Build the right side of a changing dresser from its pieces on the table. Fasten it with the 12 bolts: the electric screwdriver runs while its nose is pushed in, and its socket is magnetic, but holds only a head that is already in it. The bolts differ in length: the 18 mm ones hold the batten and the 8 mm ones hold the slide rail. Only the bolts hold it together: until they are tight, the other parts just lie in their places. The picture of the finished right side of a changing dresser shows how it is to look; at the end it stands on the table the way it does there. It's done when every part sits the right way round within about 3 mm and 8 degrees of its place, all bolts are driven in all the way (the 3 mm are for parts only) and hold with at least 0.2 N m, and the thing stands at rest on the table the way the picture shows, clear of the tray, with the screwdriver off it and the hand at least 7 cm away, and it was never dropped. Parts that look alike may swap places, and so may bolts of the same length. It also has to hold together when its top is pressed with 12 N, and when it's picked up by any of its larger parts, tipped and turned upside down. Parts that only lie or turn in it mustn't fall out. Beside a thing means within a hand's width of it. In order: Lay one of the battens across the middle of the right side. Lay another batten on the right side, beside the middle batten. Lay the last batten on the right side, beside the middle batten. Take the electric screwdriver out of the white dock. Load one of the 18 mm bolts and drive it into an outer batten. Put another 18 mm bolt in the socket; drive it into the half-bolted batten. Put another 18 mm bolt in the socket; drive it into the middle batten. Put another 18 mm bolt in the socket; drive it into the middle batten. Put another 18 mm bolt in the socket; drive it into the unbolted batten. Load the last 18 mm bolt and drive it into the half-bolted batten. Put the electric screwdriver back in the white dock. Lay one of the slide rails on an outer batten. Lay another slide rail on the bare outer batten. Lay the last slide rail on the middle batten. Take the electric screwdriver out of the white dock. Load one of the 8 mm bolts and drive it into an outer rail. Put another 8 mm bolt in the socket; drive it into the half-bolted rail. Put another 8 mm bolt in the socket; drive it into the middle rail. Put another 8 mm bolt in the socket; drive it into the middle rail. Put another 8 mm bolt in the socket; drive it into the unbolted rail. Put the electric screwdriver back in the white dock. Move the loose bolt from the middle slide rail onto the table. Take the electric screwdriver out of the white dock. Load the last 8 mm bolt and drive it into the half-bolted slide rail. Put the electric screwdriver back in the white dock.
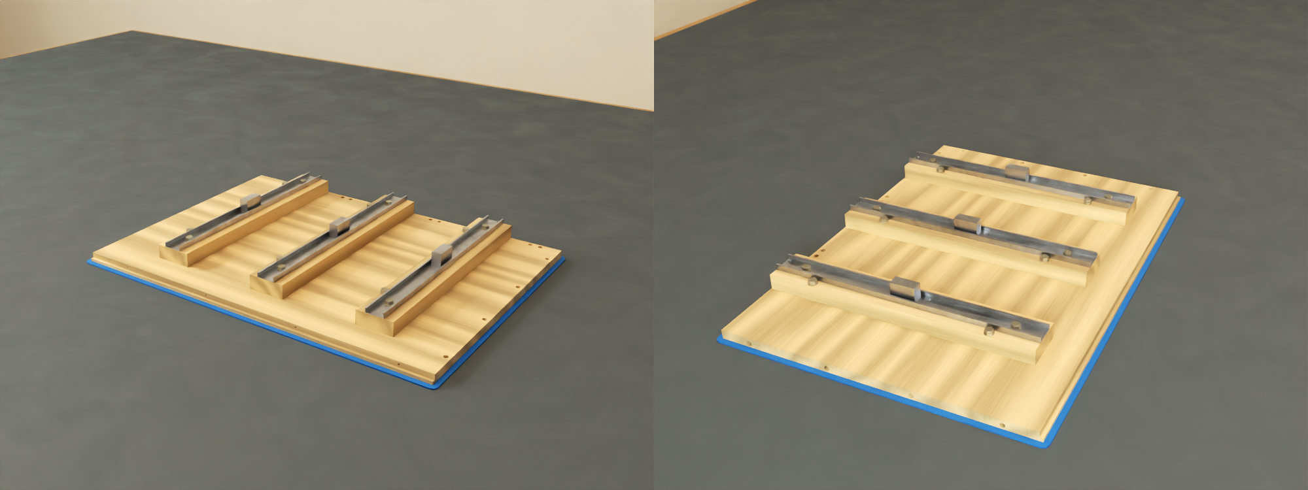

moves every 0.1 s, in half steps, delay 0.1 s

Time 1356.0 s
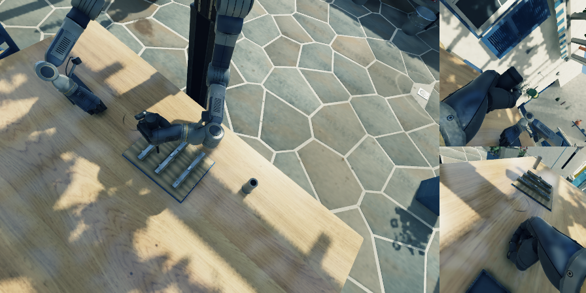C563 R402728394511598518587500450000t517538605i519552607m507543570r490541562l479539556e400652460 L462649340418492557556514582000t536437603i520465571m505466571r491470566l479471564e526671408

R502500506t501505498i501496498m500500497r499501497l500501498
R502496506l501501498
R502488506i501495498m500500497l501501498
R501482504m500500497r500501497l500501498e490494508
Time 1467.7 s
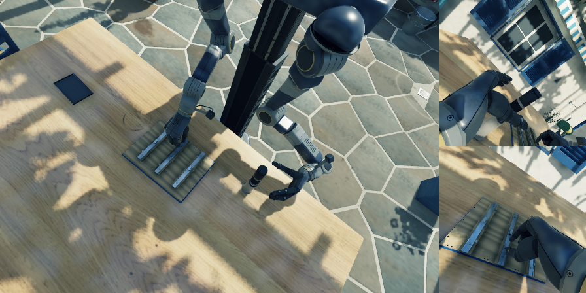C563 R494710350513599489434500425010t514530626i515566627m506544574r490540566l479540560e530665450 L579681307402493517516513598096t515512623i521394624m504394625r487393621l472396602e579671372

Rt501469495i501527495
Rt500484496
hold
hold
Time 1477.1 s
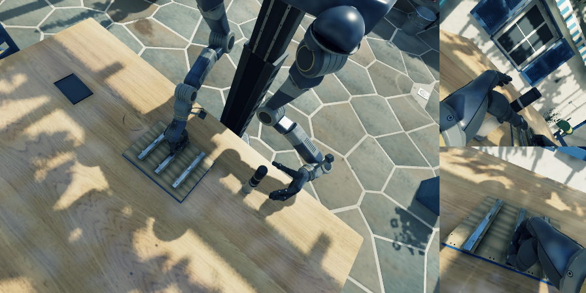C563 R495722348528593477437500423004t517533606i518561608m506543574r490540566l479539559e529664451 L579681307402493517516513598096t515512623i521394624m504394625r487393621l472396602e579671372

R501504502
hold
Rt501500500
Ri500501501
hold
Rt500500501
hold
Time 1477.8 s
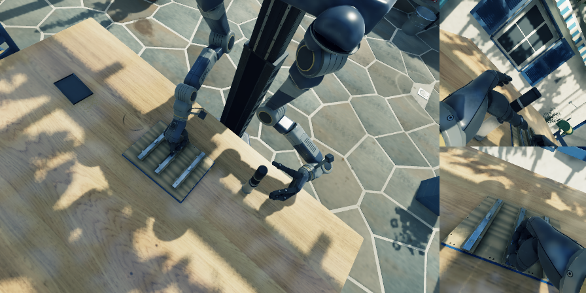C563 R495722348528593477437500423004t518533606i518560607m506543574r490540566l479539559e529664451 L579681307402493517516513598096t515512623i521394624m504394625r487393621l472396602e579671372

hold
Rt500499501i499502501
hold
hold
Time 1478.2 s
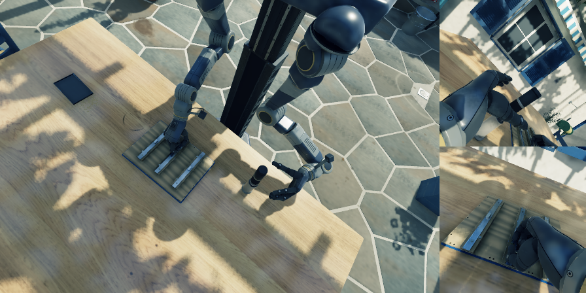C563 R495722348528593477437500423004t518533606i518561608m506543574r490540566l479539559e529664451 L579681307402493517516513598096t515512623i521394624m504394625r487393621l472396602e579671372

hold
hold
hold
Rt499499501
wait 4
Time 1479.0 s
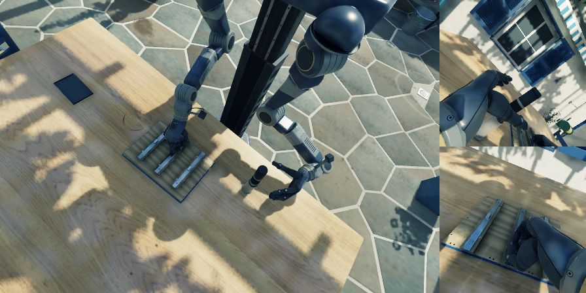C563 R495722348528593477437500423004t517533606i518561608m506543574r490540566l479539559e529664451 L579681307402493517516513598096t515512623i521394624m504394625r487393621l472396602e579671372

hold
hold
Rt499498501
Ri499501501
Rt500498502
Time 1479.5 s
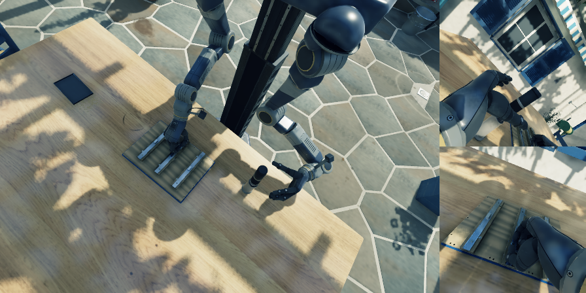C563 R495722348528593477437500423004t517533606i518561608m506543574r490540566l479539559e529664451 L579681307402493517516513598096t515512623i521394624m504394625r487393621l472396602e579671372

hold
hold
hold
hold
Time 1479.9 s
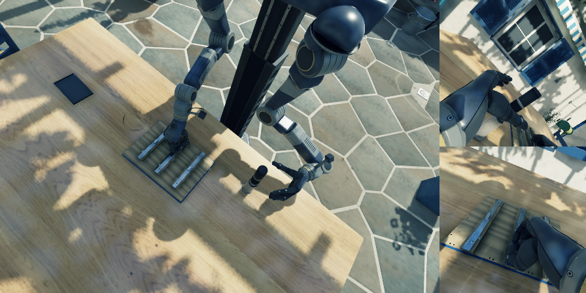C563 R495722348528593477437500423005t518533607i518561608m506543574r490540566l479539559e529664451 L579681307402493517516513598096t515512623i521394624m504394625r487393621l472396602e579671372

hold
hold
Rt500499501
hold
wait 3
